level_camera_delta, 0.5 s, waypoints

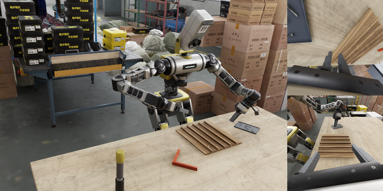R 229 656 1350, 78 46 43, 56 -20 -80, 100. L 619 819 1568, -53 85 -4, -59 -40 -70, 20. Base. Camera 897, 2 39 92, 100 -5 0

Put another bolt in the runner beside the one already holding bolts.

R500500500 L603522514548446517500 B500500500
